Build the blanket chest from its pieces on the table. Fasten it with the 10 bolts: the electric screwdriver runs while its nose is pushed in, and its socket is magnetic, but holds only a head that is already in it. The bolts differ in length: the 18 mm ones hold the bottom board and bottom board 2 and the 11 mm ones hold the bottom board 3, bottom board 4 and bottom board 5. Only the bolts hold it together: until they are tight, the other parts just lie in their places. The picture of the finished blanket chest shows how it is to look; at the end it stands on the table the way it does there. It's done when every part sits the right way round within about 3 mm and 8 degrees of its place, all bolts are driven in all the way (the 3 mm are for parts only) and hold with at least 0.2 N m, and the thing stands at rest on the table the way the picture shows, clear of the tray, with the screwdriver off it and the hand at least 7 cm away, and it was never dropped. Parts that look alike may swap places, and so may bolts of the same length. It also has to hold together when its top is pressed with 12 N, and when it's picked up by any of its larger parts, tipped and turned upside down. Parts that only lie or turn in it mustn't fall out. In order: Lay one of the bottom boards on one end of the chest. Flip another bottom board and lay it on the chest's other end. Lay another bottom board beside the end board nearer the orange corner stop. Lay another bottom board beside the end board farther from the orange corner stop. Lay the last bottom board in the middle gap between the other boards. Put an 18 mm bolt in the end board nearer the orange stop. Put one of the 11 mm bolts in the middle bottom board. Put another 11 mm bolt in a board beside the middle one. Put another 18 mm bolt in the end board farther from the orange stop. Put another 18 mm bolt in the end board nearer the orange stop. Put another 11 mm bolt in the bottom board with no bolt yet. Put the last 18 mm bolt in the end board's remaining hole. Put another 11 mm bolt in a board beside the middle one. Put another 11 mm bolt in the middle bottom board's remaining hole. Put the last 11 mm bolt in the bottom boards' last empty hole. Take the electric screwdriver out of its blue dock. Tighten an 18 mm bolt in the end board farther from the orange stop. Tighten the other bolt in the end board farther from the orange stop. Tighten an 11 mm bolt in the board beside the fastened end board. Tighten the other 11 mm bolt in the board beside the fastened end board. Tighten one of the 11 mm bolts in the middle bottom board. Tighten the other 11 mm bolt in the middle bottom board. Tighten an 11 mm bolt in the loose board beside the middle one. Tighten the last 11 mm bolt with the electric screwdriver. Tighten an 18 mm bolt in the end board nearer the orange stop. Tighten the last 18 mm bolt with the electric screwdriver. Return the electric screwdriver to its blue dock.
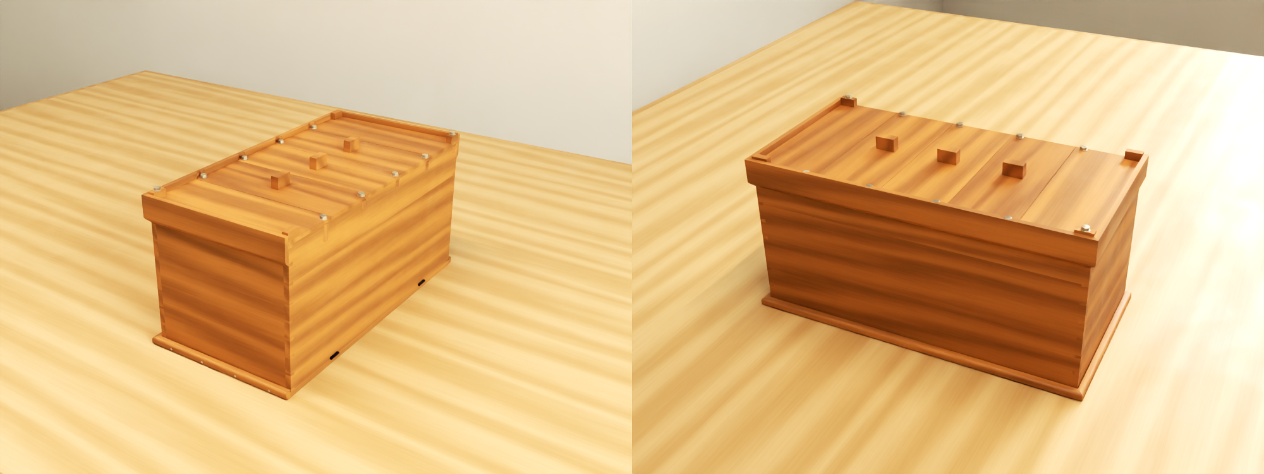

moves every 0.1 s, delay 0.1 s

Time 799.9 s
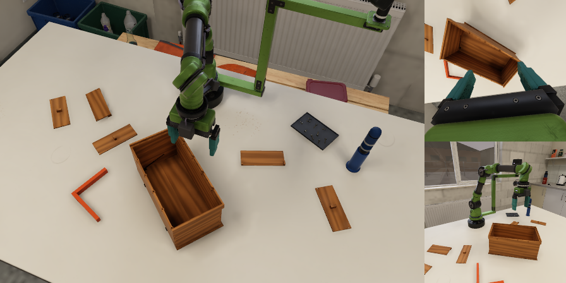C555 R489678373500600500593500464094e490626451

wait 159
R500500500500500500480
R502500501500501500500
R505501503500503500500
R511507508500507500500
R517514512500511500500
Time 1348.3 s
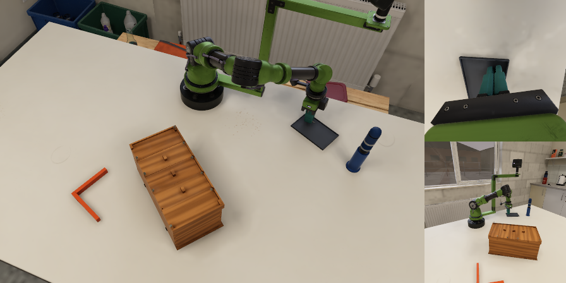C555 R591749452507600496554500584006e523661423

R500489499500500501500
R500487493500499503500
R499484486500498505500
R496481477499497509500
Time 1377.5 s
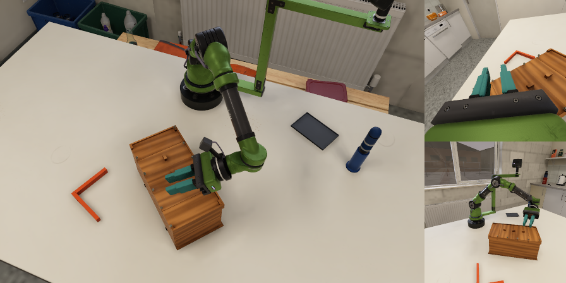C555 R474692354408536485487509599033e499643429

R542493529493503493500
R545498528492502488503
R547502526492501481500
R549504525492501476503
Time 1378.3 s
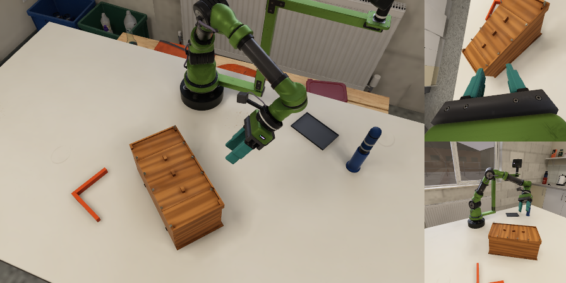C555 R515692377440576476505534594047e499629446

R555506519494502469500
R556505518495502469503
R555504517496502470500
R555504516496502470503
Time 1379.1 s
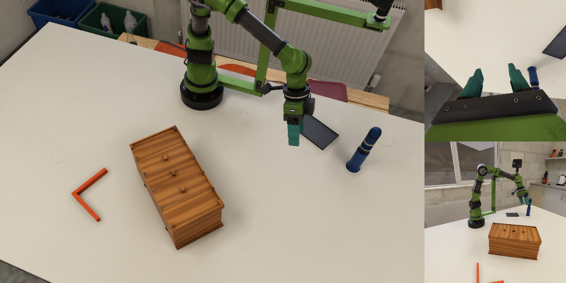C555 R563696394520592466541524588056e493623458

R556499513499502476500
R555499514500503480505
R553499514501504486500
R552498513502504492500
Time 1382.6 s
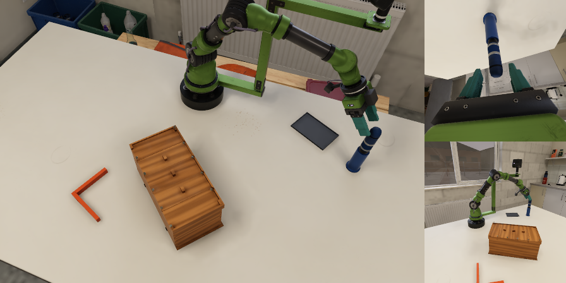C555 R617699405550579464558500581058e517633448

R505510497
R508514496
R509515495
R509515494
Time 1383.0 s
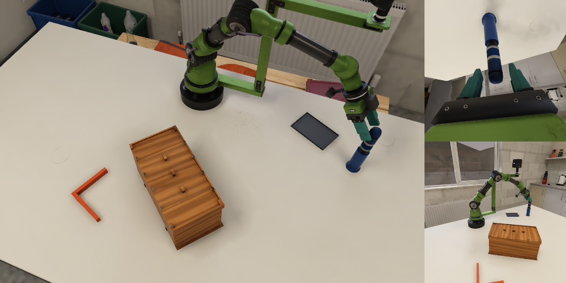C555 R620704404550579464558500581058e520635447

R509514494
R509514493
R509514493e507513489
R508513495
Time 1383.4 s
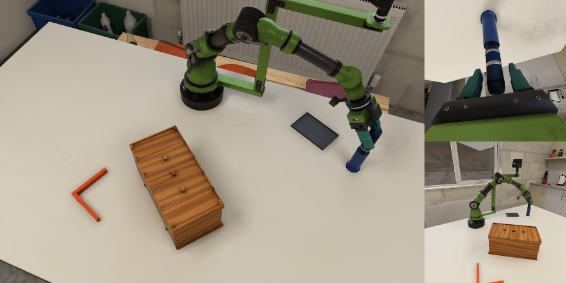C555 R624711401550579464558500581058e524639444

R506509495e504510491
R504506498
R501504498
hold
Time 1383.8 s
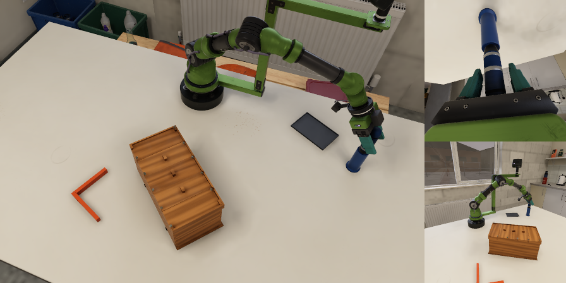C555 R626714400550579464558500581058e526644440

R500500500
R500500500500500500460
R500500500500500500460
R500500500500500500460
hold
R500500500500500500460
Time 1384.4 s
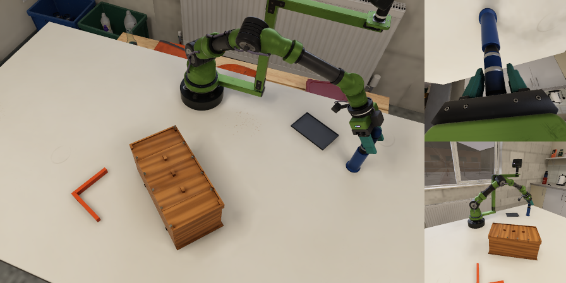C555 R626715399550579464558500581043e527644440

R500500500500500500490
R500500500500500500490
R500500500500500500490
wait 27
R500497500
R500492500
R500482500
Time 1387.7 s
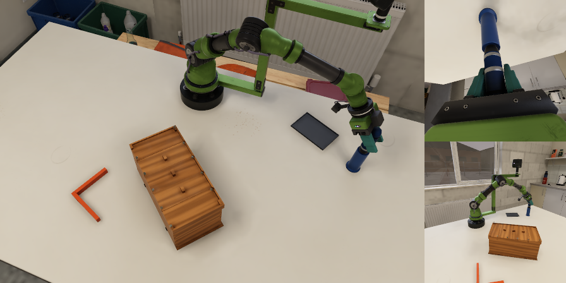C555 R626714399550579464558500581038e527644440

R500473501
R500465501
R501460500
R501460499
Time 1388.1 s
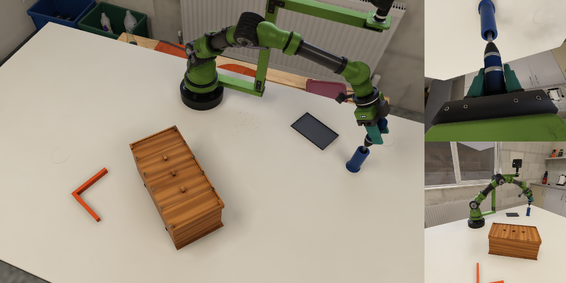C555 R626702399550579464558500581038e525641441

R500464500
R497472499500501500500
R494478498
R486485495500502500500
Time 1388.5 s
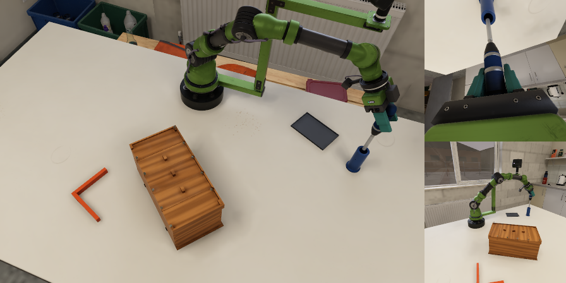C555 R625688399550579464559500581038e523639444

R477489492501503500500
R467492489501504500500
R459493486501505501500
R455494484500506501500e469486506
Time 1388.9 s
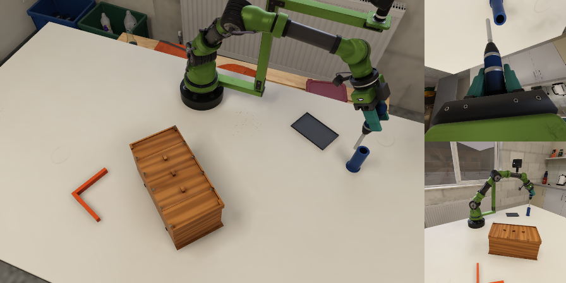C555 R614683395548579462563499578038e516634445

R454494483500506501500
R453494483501506501500
R453494483501506501500
R453494483500506501500
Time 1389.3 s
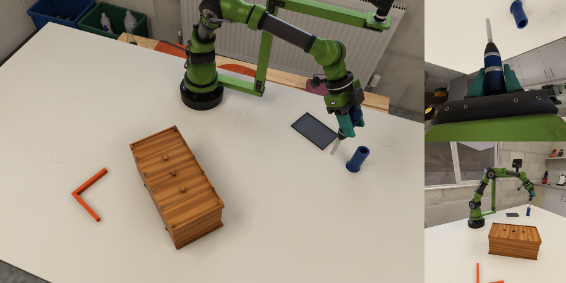C555 R593681387544580458570500572038e503628449

R454494484500506500500
R454494484500506500500
R453494484500506501500
R453494484500505501500
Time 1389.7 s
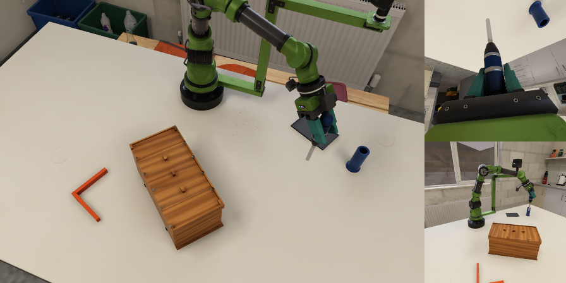C555 R573678380539580454576500565038e493623457

R454495485501506500500
R453495484500506500500
R453494484500506500500
R453494485500506500500
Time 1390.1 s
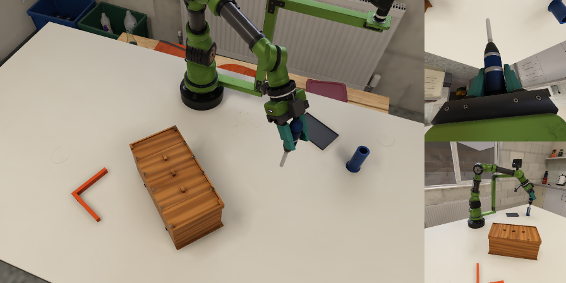C555 R552676373535580451581500558038e488621464

R453494485500506500500
R453495484500506500500
R453495483499506500500
R453495484499506500500
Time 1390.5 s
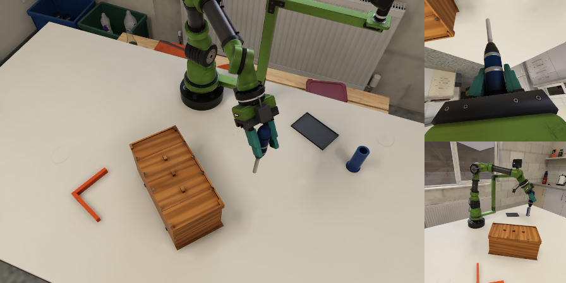C555 R531674366531580448586500551038e485620467

R454494484499506500500
R458495486500505500500
R464496488500505500500
R473498490499504500500
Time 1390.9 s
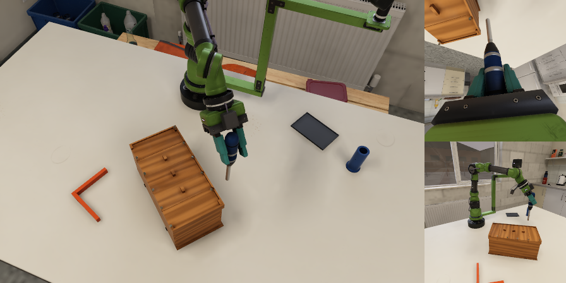C555 R512672359527579445590500544038e481621467

R482500494e491502497
R491500497500501500500
hold
hold
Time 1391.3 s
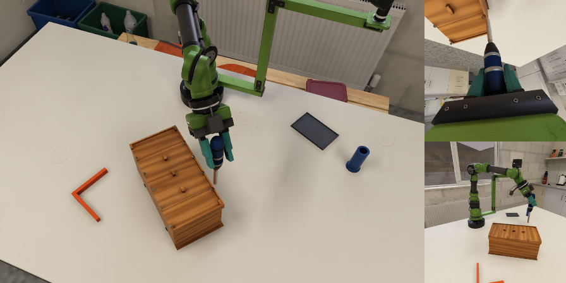C555 R505672357525579444591500541038e478622465

hold
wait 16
R499501499
R497503499
R497504499
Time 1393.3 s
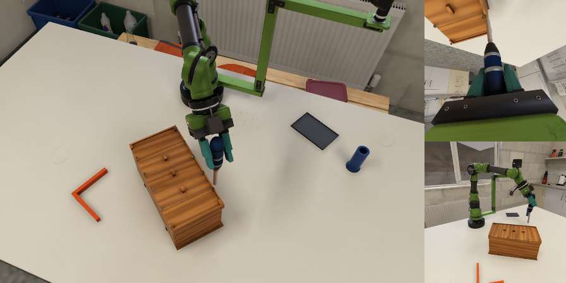C555 R505672356525579444591500541038e478622465

R497504499
R497504498
R497504498
R498504498
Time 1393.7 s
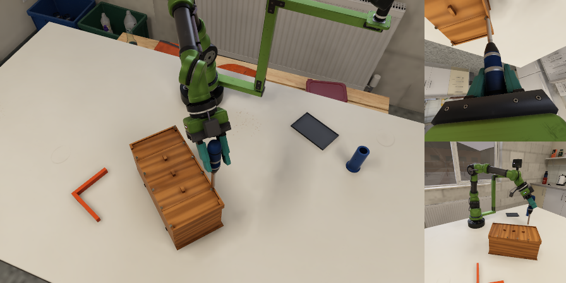C555 R504675356525579444591500541038e477622464

R498504499
R498504499
hold
R500501500
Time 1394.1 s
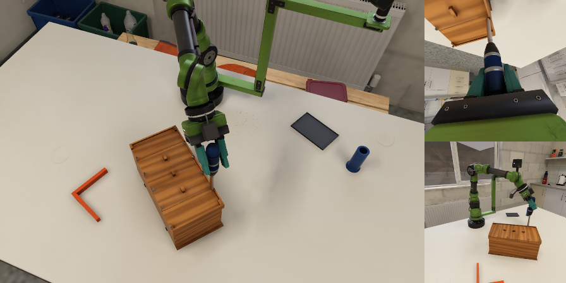C555 R503677355525579444591500541038e476623463

hold
R501500501
hold
R501500501
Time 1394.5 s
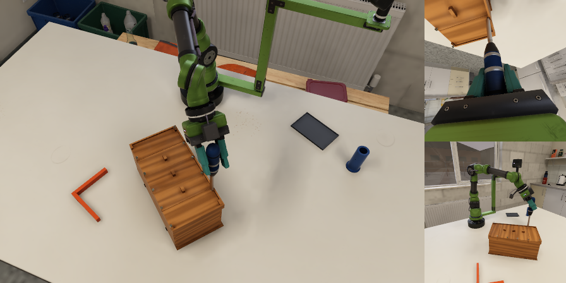C555 R503677355525579444591500541038e476623463

hold
R500500500
R499501500
hold
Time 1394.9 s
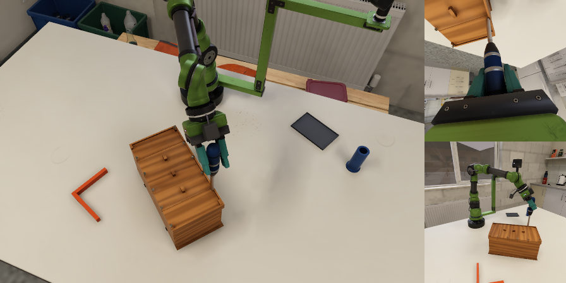C555 R503677355525579444591500541038e476623464

hold
R501501501
hold
R501501501
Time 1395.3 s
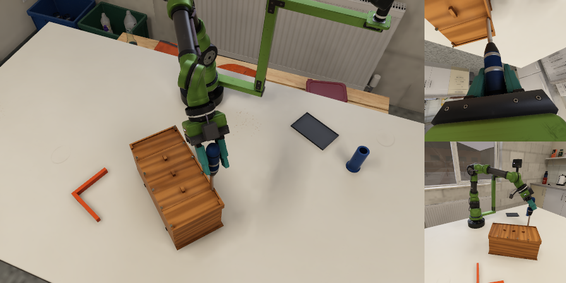C555 R503677355525579443591501541038e476622464

R501502501
R501503501
R501504501
R500505501
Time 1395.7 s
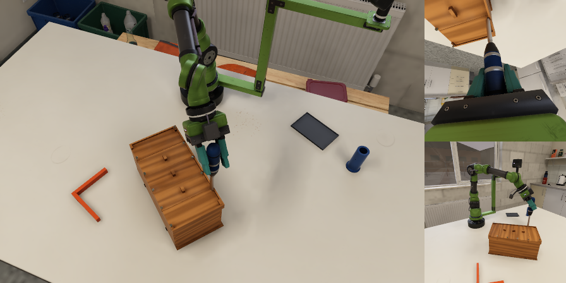C555 R503677355525578443591501541038e476622464

R500505501
hold
R501505500
hold
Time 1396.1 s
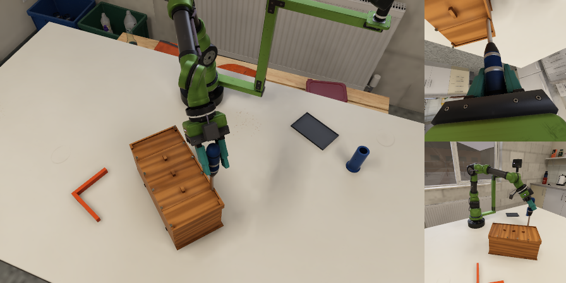C555 R503678355525578443591501541038e476622464

hold
R500504501
hold
hold
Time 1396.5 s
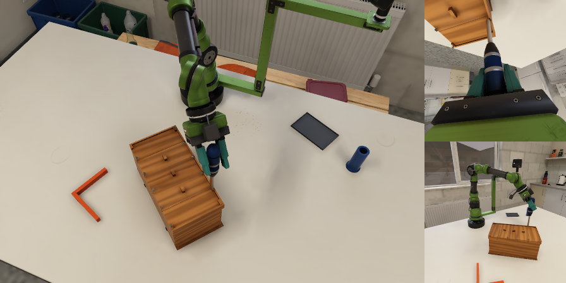C555 R503678355525578443591501541038e476622464

hold
hold
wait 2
R500505500
hold
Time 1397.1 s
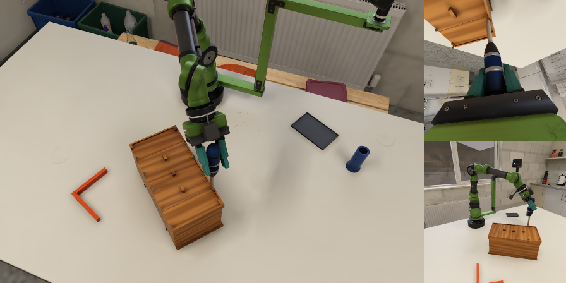C555 R503678355525578443591501541038e476622464

hold
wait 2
R501505500
hold
hold
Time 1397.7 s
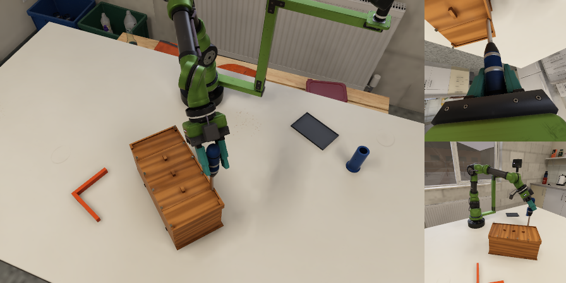C555 R503678355525579443591501541038e476622464

R500505501
hold
hold
R500506500
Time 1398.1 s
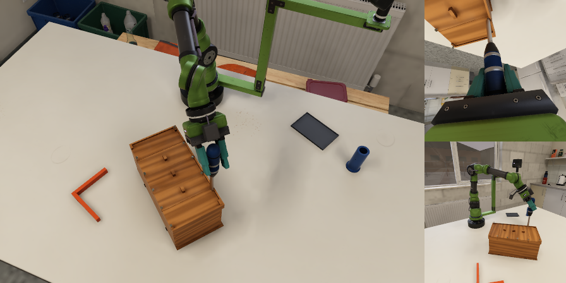C555 R503678355525578443591501541038e476622464

hold
R500499500500500500500
hold
R499500500500500500500
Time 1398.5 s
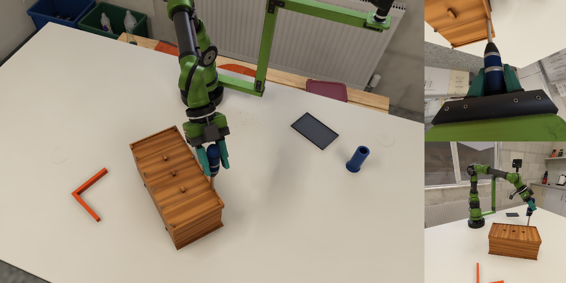C555 R503678355525579443591500541038e476622464

hold
hold
hold
hold
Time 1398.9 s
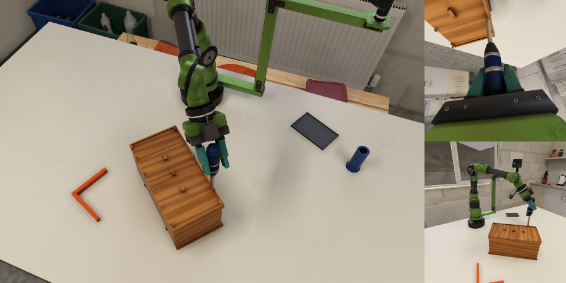C555 R503677355525578443591500541038e476622464

hold
hold
hold
hold
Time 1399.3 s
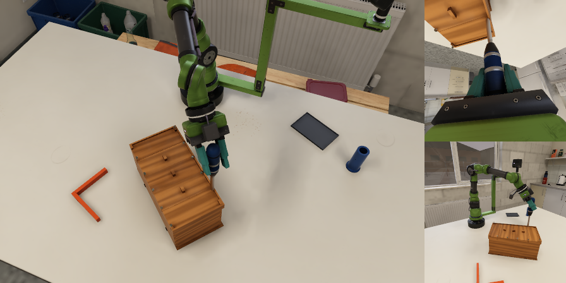C555 R503677355525578443591500541038e476622464

R500501500
hold
R499501499
R498501499
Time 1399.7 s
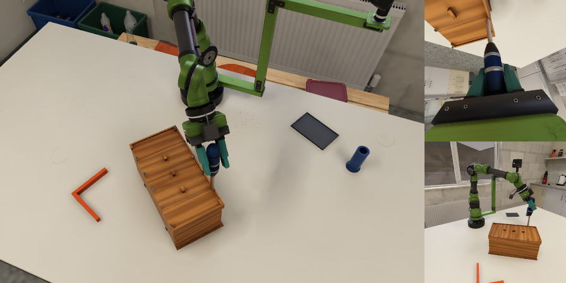C555 R503677355525578443591500541038e476622464

hold
hold
hold
hold
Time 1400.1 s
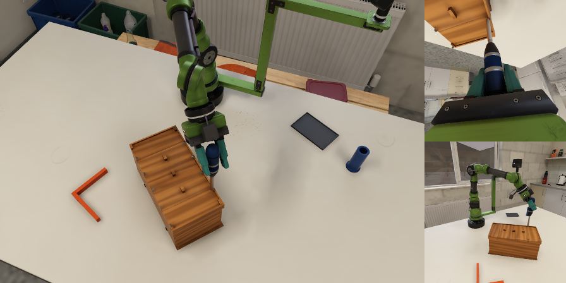C555 R503677355526578444591500541038e476623464

hold
hold
hold
hold
hold
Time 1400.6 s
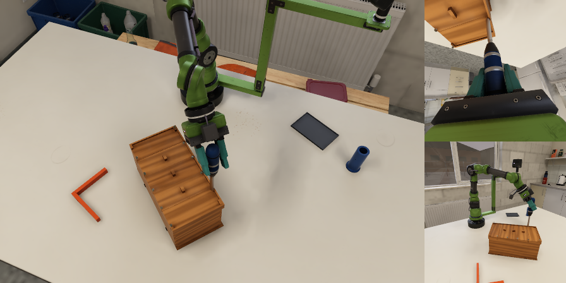C555 R503677355526578444591500541038e476623464

R500502500
hold
R501502501
R501501501
hold
